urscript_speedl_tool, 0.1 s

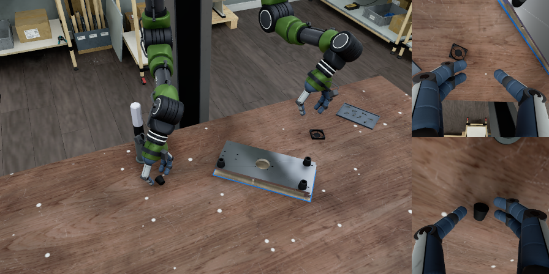R -139 893 783, 0 100 1, 58 -1 81, 44, tips 0 -31 145, 12 29 147, -12 30 146. L 371 769 978, 0 100 0, -94 0 -35, 44, tips 0 31 146, 12 -30 146, -12 -30 147. Base. Camera 1683, 1 68 73, 100 -2 0

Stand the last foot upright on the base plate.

speedl(in_tool([-0.002, 0.002, 0.014, 0.00, 0.00, 0.00]), a=5) # right
rq_move(166) # right
set_thumb([0.000, 0.000, 0.000]) # right
set_index([0.000, 0.000, 0.000]) # right
set_middle([0.000, 0.000, 0.000]) # right
speedl(in_tool([0.000, 0.000, 0.000, 0.00, 0.00, 0.00]), a=5) # left
rq_move(166) # left
set_thumb([0.000, 0.000, 0.000]) # left
set_index([0.000, 0.000, 0.000]) # left
set_middle([0.000, 0.000, 0.000]) # left
set_base([0.000, 0.000, 0.00])
